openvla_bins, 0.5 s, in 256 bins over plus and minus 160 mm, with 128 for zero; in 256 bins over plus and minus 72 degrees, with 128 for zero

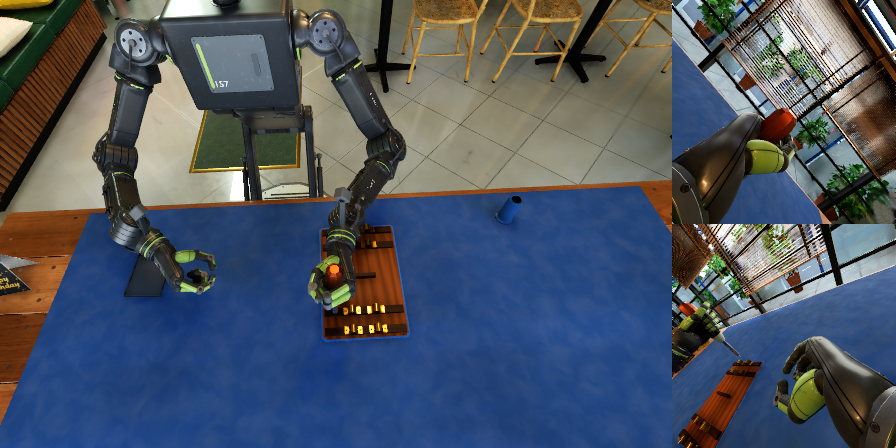R -270 112 762, 92 12 38, 11 84 -53, 2, tips 18 34 106, 18 59 108, 6 44 74, -10 40 66, -21 39 60. L -51 138 583, -74 54 -40, -67 -55 49, 0, tips 35 -64 102, 20 -37 68, 5 -36 68, -10 -32 64, -22 -30 62. Base. Camera 824, -2 -53 -85

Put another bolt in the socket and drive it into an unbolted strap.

128 128 128 127 127 128 5 128 128 128 128 128 128 128 128 128 128 128 128 128 128 128 168 161 151 129 130 128 0 128 128 128 128 128 128 128 128 128 128 128 128 128 128 128 128 128 128
